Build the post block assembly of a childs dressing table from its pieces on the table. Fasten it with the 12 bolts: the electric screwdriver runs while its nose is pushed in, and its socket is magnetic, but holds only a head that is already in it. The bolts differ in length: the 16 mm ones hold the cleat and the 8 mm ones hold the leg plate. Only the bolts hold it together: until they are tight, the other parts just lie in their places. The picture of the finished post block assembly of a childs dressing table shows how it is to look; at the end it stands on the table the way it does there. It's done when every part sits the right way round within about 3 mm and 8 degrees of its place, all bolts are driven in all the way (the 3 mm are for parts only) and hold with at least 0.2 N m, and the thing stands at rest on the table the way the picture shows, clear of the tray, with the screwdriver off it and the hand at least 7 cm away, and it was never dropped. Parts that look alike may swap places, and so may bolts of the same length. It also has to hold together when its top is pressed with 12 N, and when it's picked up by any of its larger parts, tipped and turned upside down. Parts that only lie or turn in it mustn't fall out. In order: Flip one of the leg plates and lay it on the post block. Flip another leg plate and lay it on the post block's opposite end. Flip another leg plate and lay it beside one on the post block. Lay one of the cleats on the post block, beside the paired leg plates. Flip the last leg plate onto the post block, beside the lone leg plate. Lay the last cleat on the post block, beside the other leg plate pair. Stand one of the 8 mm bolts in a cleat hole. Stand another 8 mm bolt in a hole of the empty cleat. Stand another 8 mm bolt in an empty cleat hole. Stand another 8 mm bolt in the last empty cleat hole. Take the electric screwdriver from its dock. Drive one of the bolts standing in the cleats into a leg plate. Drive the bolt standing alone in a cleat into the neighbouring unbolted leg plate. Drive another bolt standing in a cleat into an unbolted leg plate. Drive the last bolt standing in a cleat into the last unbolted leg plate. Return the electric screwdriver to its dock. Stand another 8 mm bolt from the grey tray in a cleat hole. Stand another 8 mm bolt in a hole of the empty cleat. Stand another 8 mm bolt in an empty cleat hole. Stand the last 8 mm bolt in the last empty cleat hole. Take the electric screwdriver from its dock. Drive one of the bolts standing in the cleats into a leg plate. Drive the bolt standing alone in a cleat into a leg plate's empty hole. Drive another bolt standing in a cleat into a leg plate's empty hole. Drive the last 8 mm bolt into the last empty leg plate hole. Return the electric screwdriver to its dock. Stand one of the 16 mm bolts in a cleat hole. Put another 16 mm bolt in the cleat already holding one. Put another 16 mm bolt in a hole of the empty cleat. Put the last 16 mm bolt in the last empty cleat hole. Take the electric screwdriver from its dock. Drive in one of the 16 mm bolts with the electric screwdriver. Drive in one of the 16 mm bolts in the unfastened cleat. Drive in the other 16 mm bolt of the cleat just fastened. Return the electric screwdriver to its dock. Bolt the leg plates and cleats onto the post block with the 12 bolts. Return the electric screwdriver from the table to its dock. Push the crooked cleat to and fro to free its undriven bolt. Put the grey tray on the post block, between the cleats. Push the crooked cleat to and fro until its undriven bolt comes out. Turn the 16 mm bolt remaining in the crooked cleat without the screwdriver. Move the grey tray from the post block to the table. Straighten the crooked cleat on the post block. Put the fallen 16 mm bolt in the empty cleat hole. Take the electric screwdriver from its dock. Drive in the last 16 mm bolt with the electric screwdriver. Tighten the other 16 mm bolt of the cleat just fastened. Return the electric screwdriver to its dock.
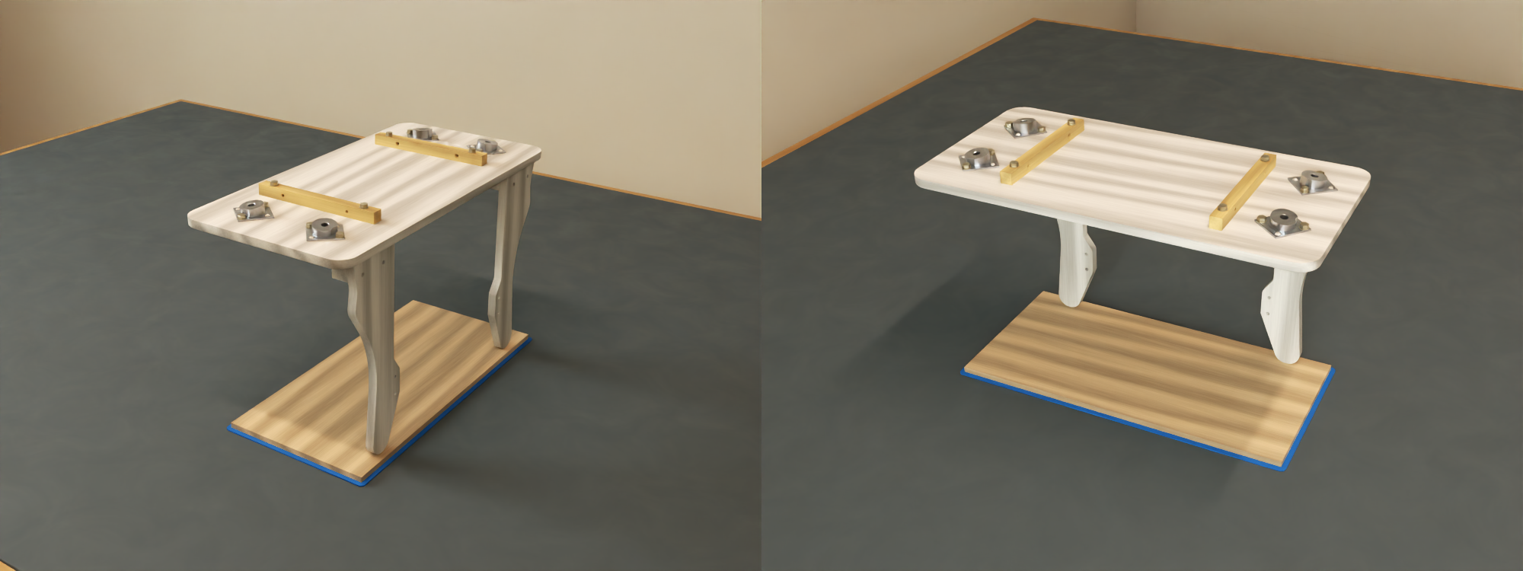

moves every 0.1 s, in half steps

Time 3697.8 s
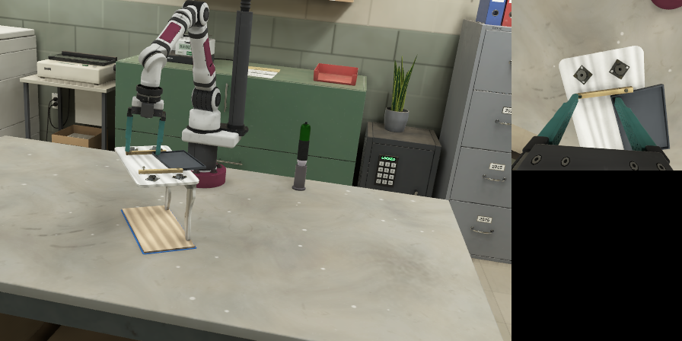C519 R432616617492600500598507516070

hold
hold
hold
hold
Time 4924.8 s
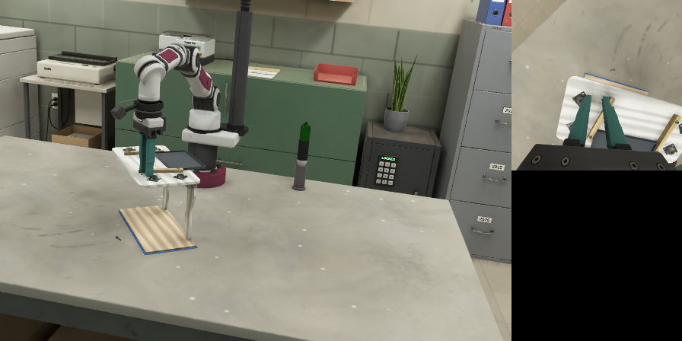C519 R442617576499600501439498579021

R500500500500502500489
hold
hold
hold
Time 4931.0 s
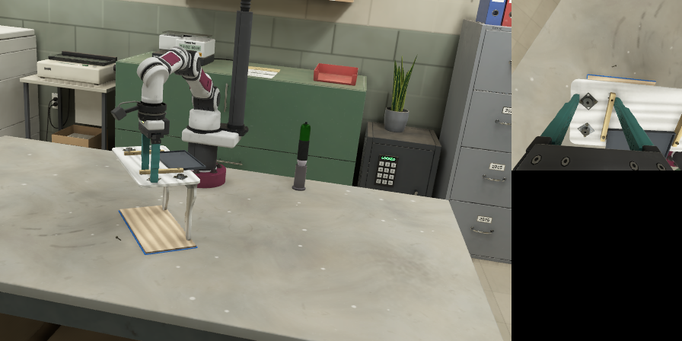C519 R444618574499600501455499589065

hold
hold
hold
hold
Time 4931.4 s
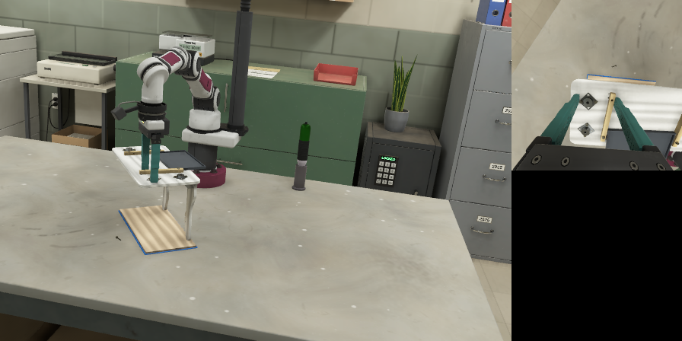C519 R444618574499600501455499589065

hold
hold
hold
hold
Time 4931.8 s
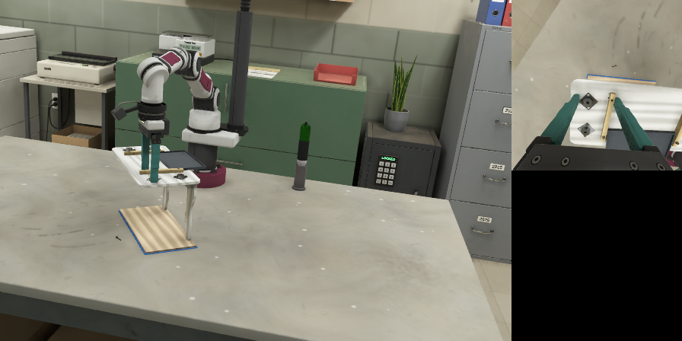C519 R444618574499600501455499589065

R503500498500496500500
hold
hold
hold
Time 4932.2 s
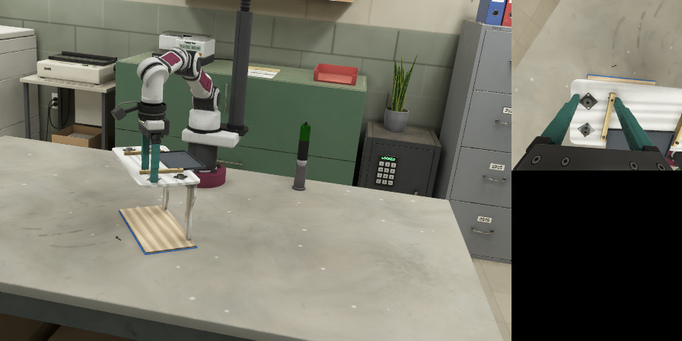C519 R444618574499600501455499589065

hold
hold
hold
hold
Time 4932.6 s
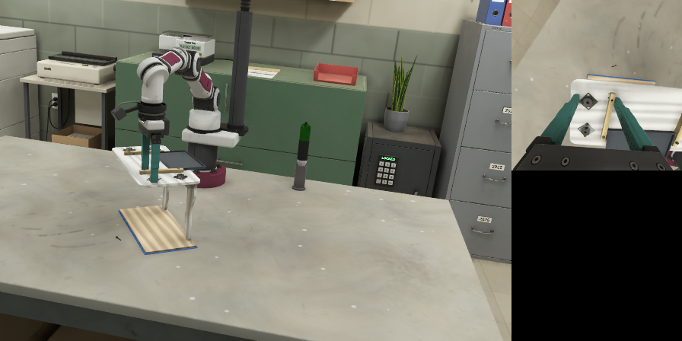C519 R444618574499600501455499589065

hold
hold
hold
hold
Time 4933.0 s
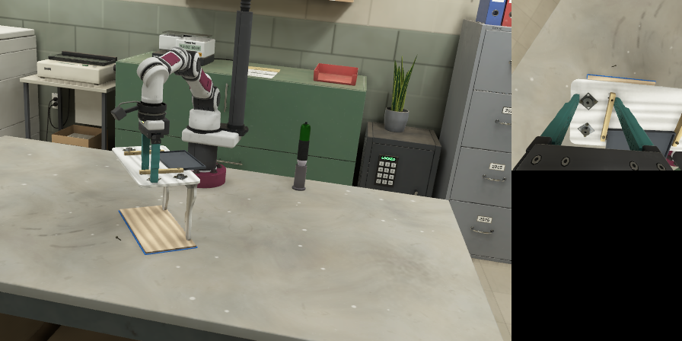C519 R444618574499600501455499589065

hold
hold
hold
hold
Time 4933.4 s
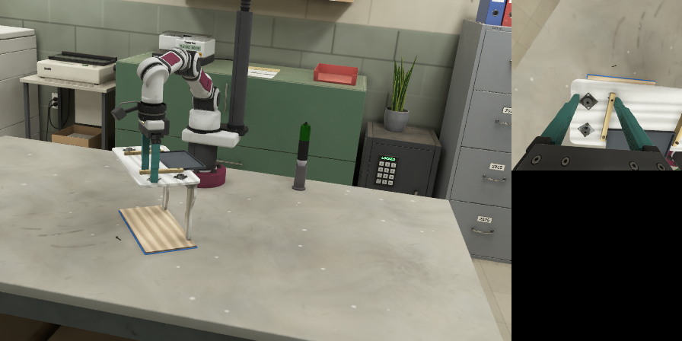C519 R444618574499600501455499589065

hold
hold
hold
hold
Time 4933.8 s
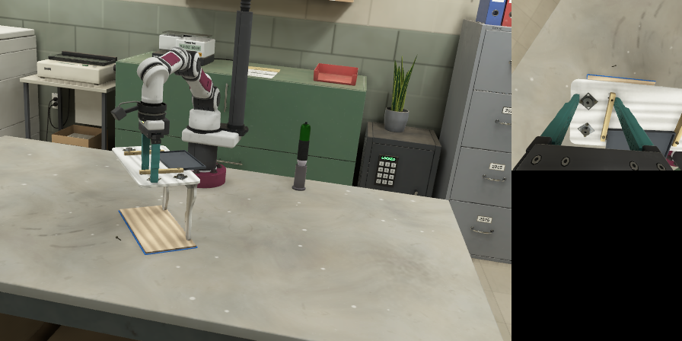C519 R444618574499600501455499589065

hold
hold
hold
hold
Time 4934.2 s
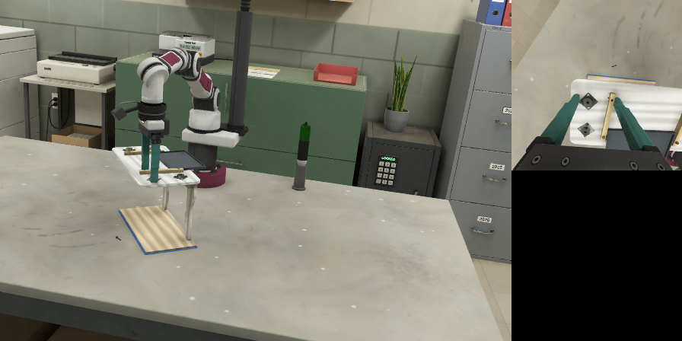C519 R444618574499600501455499589065

hold
hold
hold
hold
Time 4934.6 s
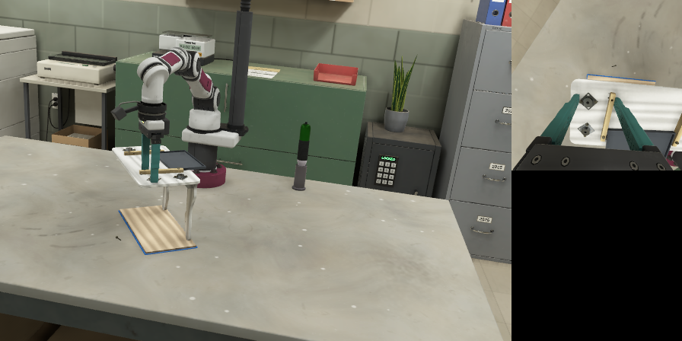C519 R444618574499600501455499589065

hold
hold
hold
hold
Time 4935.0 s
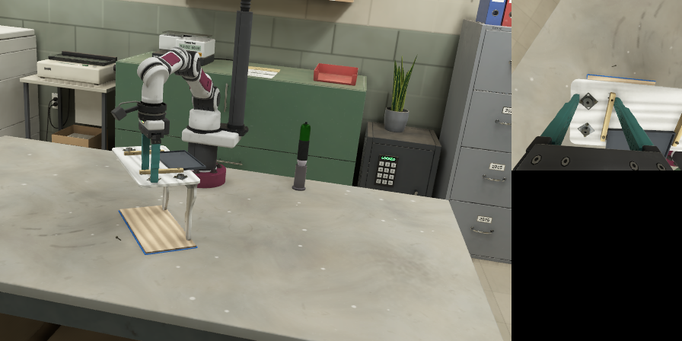C519 R444618574499600501455499589065

hold
hold
hold
hold
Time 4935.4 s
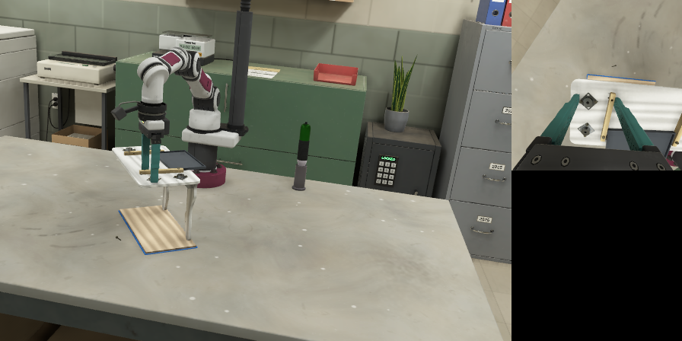C519 R444618574499600501455499589065

hold
hold
hold
hold
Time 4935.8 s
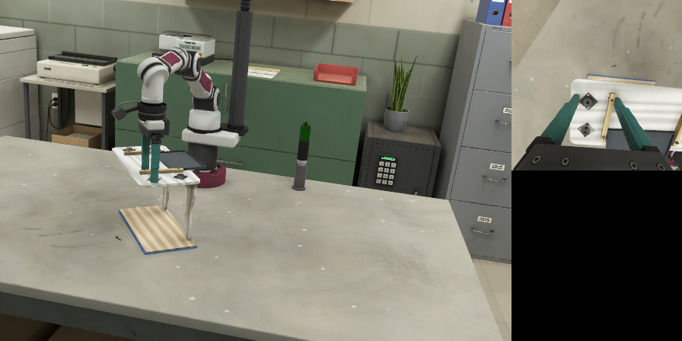C519 R444618574499600501455499589065

hold
hold
hold
hold
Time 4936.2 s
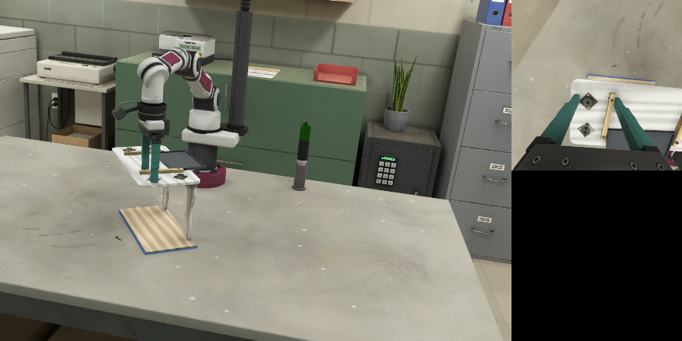C519 R444618574499600501455499589065

R502500499
hold
hold
hold
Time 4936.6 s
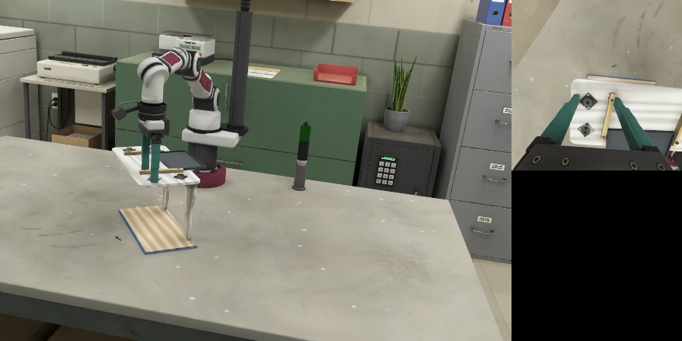C519 R444618574499600501455499589065

hold
hold
hold
hold
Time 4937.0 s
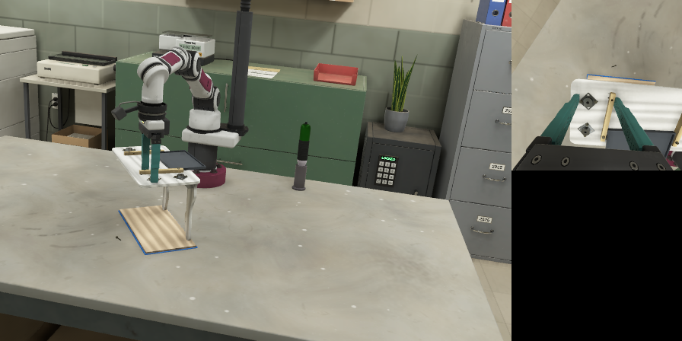C519 R444618574499600501455499589065

hold
hold
hold
hold
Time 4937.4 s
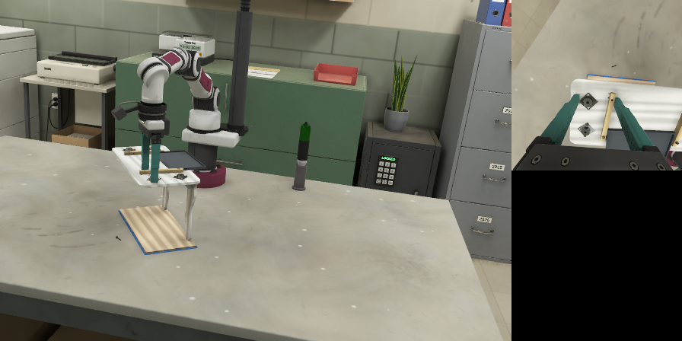C519 R444618574499600501455499589065

hold
hold
hold
hold
